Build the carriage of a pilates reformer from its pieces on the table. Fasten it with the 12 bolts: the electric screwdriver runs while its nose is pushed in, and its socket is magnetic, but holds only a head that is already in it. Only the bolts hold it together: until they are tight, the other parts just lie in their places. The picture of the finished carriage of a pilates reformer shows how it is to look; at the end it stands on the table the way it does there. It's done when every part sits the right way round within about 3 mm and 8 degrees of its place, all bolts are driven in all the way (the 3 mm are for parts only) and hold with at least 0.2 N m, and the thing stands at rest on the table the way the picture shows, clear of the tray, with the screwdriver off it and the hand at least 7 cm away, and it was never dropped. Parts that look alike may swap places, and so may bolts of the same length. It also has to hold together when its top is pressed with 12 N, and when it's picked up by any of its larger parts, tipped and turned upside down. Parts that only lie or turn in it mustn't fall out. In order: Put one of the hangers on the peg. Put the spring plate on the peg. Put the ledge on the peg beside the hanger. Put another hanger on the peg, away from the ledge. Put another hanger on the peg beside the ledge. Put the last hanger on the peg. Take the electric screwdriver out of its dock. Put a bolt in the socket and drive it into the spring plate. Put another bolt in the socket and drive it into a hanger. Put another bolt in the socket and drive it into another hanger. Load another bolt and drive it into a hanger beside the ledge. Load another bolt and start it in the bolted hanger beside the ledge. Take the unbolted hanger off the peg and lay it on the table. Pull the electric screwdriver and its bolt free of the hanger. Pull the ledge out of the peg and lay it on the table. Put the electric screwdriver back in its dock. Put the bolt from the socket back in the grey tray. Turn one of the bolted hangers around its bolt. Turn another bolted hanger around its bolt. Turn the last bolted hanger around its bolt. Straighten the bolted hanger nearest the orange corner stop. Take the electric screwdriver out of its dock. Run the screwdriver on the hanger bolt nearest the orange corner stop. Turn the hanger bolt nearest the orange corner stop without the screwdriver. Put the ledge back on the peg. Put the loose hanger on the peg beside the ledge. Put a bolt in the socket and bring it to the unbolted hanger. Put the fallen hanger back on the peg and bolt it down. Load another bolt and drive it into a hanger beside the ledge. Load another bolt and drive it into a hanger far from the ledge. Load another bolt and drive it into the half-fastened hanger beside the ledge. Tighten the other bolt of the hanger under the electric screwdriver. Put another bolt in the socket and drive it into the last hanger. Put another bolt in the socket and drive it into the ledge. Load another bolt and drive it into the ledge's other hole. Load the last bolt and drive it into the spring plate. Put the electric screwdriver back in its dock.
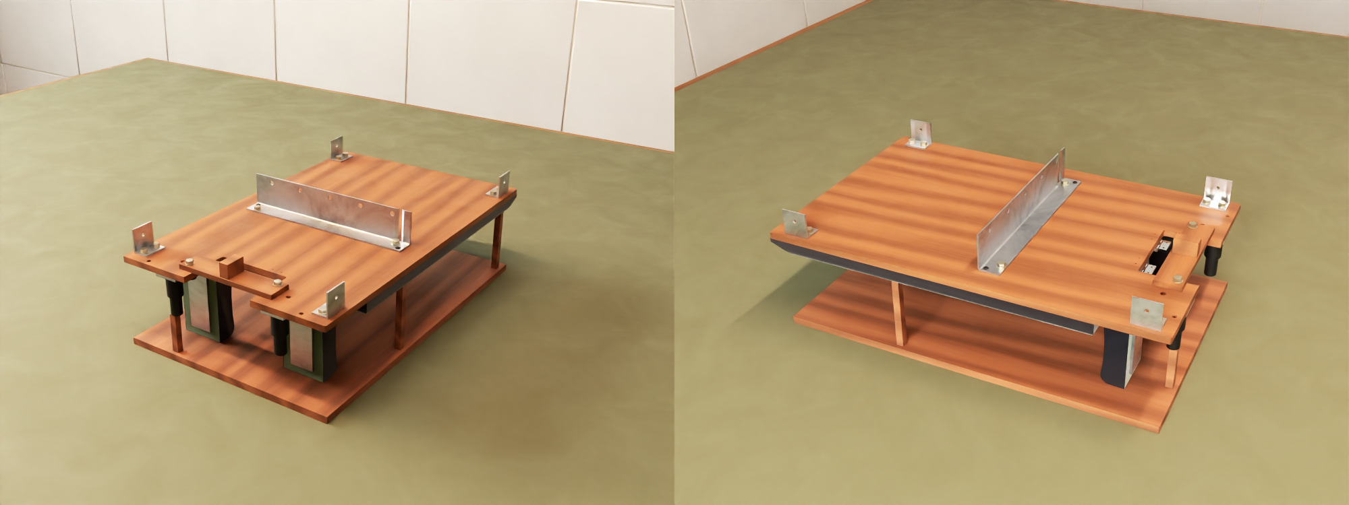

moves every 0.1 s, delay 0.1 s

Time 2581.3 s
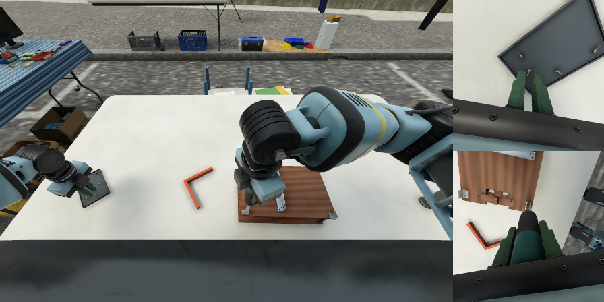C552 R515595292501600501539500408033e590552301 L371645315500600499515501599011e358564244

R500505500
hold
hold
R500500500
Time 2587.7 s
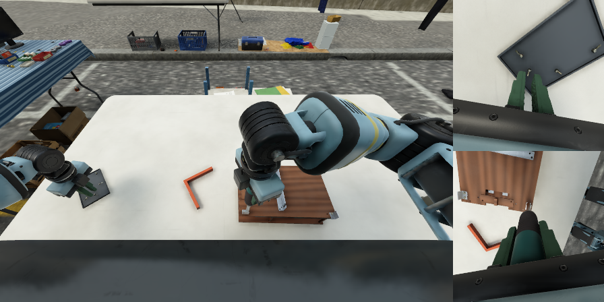C552 R515596292502600501537500407033e588558300 L371645315500600499515501599011e358564244

R499499499
R499500499
hold
hold
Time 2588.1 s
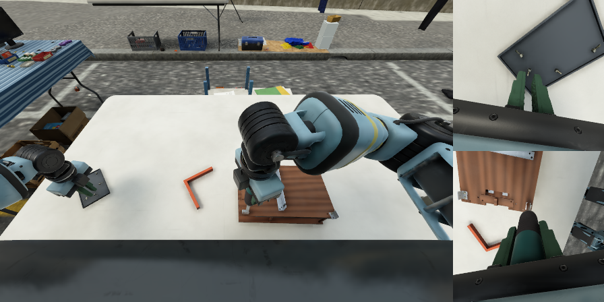C552 R515596292502600501537500407033e588558300 L371645315500600499515501599011e358564244

hold
hold
hold
hold
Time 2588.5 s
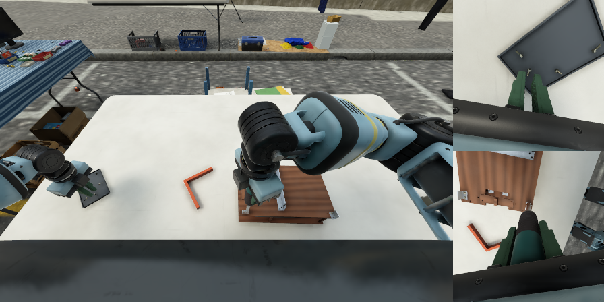C552 R515596292502600501537500407033e588558300 L371645315500600499515501599011e358564244

hold
Re501506498
hold
R500500500
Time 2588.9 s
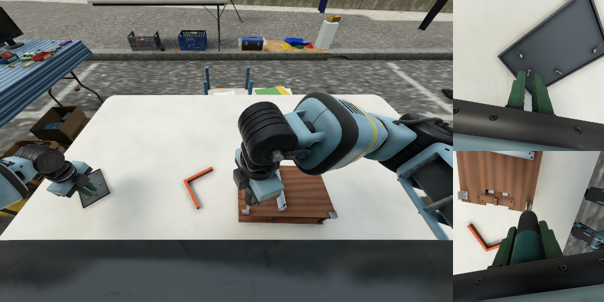C552 R515596292502600501537500407033e588559300 L371645315500600499515501599011e358564244

R500500500499501501500e503494501
Re504490502
Re503490501
Re502491500
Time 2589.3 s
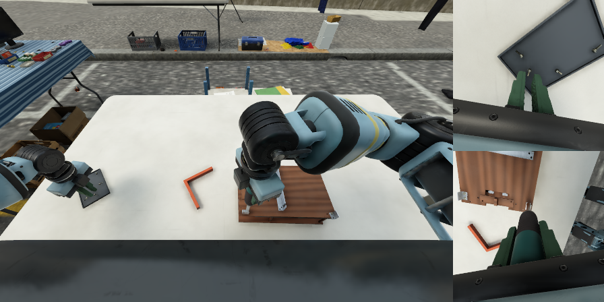C552 R515596292502600501536500407033e589556300 L371645315500600499515501599011e358564244

Re502491500
R500503500e502493501
R500508499500501500500e502496500
R500505499
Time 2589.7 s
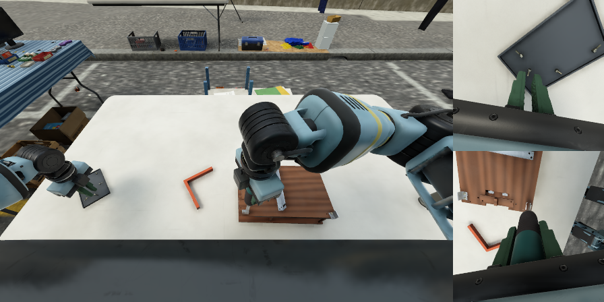C552 R515597292502600501536500407033e589553301 L371646315500600499515502599011e358564244

R500497499
R500496500
R500497500
hold
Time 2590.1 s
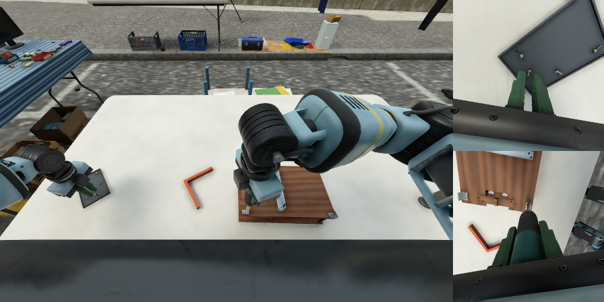C552 R515597292502600501536500407033e589552301 L371645316500600499515502599011e358564244

hold
hold
hold
hold
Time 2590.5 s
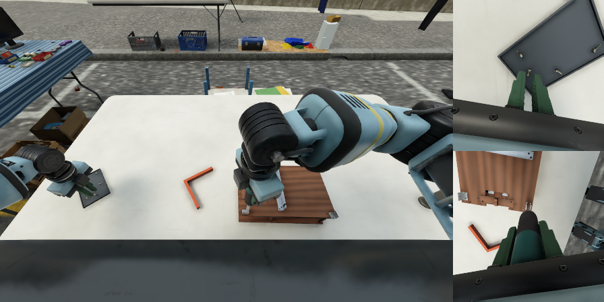C552 R515596292502600501536500407033e589552301 L371645316500600499515501599011e358564244

hold
hold
R500500500
R500503500
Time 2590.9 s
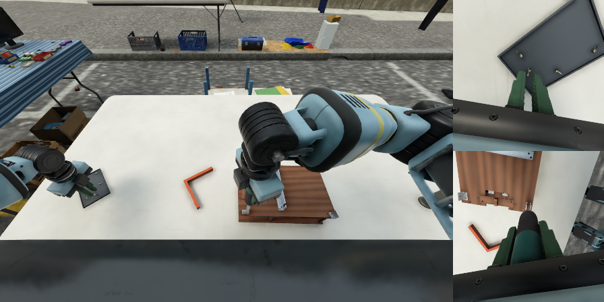C552 R515596292502600501536500407033e589551301 L371645316500600499515501599011e358564244

R500508500499501501500
R500506500
R500498500
R500496499
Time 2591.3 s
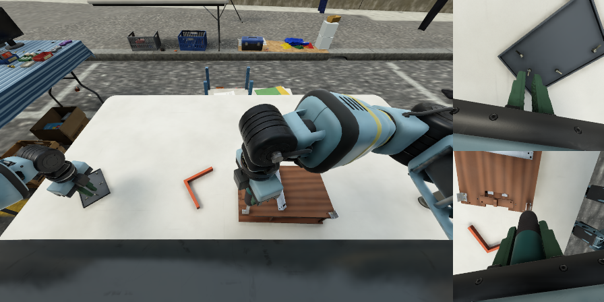C552 R515597293502600501535500406033e590552301 L371645316500600499515501599011e358564244

R500498499500501500500
hold
hold
hold
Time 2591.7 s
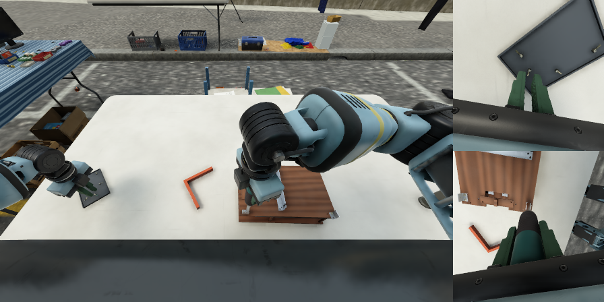C552 R515596292502600501534500406033e590552301 L371645315500600499515501599011e358564244

hold
hold
hold
hold
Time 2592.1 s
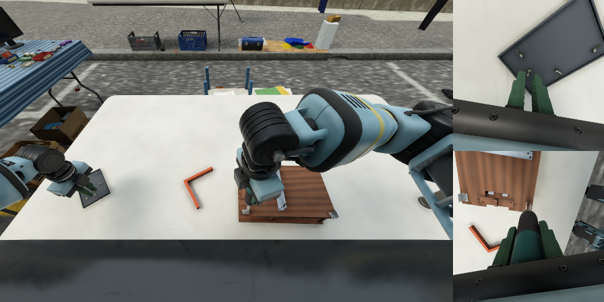C552 R515596292502600501534500406033e590552301 L371645315500600499515501599011e358564244

hold
R499502500
R499507500
hold
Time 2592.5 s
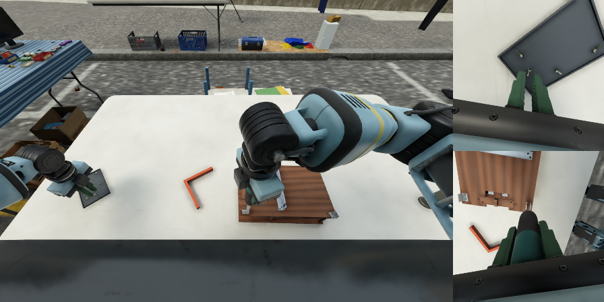C552 R515597292502600501534500406033e589552301 L371645315500600499515501599011e358564244

R500499500499501501500
R500496500
R500498500
hold
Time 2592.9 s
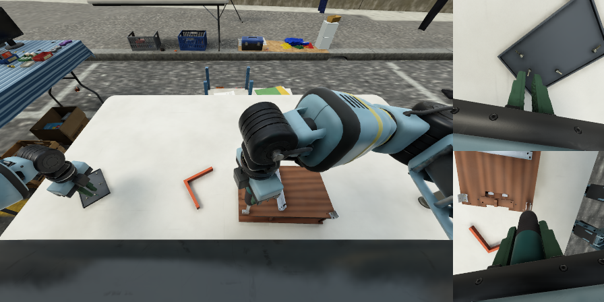C552 R515597293502600501533500406033e590552301 L371645316500600499515502599011e358564244

hold
hold
hold
hold
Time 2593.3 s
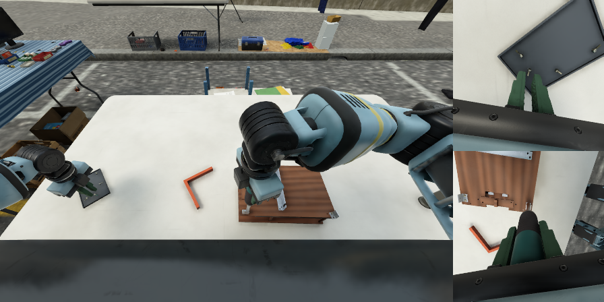C552 R515596293502600501533500406033e590552301 L371645316500600499515501599011e358564244

hold
hold
hold
R500502500
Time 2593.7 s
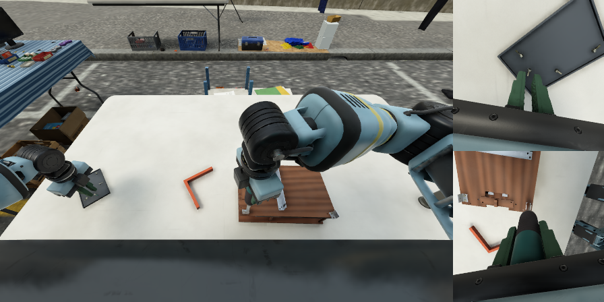C552 R515596293502600501533500406033e590552301 L371645316500600499515501599011e358564244

R500507500
hold
R500500500
R500496500500501500500
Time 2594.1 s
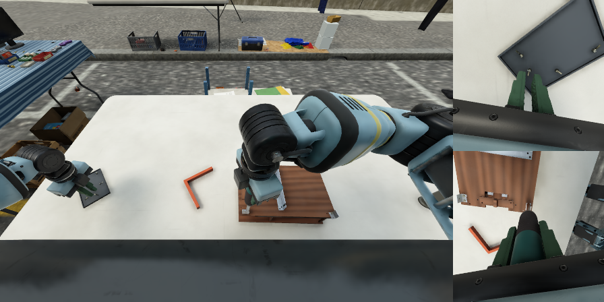C552 R515597293502600501533500406033e590552301 L371645316500600499515501599011e358564244

hold
hold
R500499500
hold
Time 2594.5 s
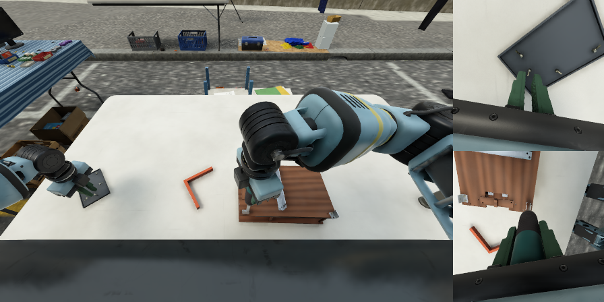C552 R515596293502600501533500405033e590552301 L371645315500600499515501599011e358564244

hold
hold
hold
hold
